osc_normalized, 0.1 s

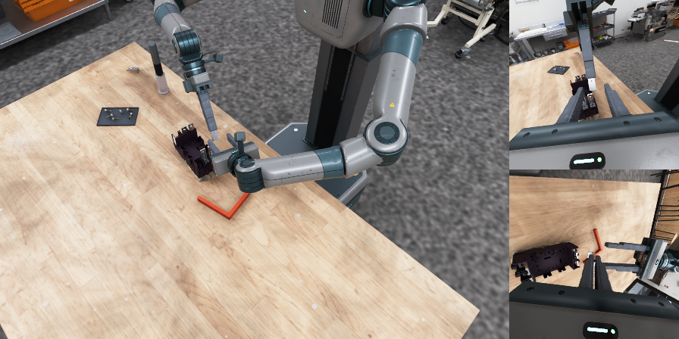R 610 -8 203, 21 59 -78, 25 73 63, 4. L 625 47 194, -30 -85 -44, -94 34 0, 50. Base. Camera 1073 665 1083, -41 -42 -81, -72 69 0

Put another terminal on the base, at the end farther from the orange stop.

[0.035, -0.098, -0.011, -0.112, 0.027, 0.038, 1.00, 0.000, 0.024, 0.027, 0.000, 0.000, 0.000, 0.21, 0.000, 0.000, 0.000]
